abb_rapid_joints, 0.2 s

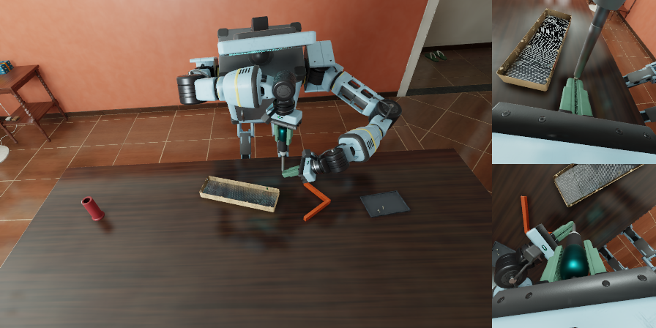R joints 144 3 -90 83 -69 94 114, 463 60 247, 1 0 -100, -54 -84 0, 34. L joints 99 47 -81 101 -51 56 -73, 466 73 73, -23 -83 -50, -96 27 0, 2. Torso joints 331. Base. Camera 1240 -22 887, -72 -5 -69, 0 100 -8
T_ROB_R: MoveAbsJ [143.9,2.7,-90.2,83.4,-69.1,93.7,113.8], vmax, fine, tool0;
T_ROB_R: g_MoveTo 34.0;
T_ROB_L: MoveAbsJ [99.3,46.8,-80.7,100.7,-50.6,55.6,-73.2], vmax, fine, tool0;
T_ROB_L: g_MoveTo 1.7;
Set_torso [331.3];
Set_base [0.0,0.0,0.0];

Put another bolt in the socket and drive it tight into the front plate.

T_ROB_R: MoveAbsJ [144.2,2.7,-91.2,83.7,-68.7,92.7,121.6], vmax, fine, tool0;
T_ROB_R: g_MoveTo 19.7;
T_ROB_L: g_MoveTo 0.0;
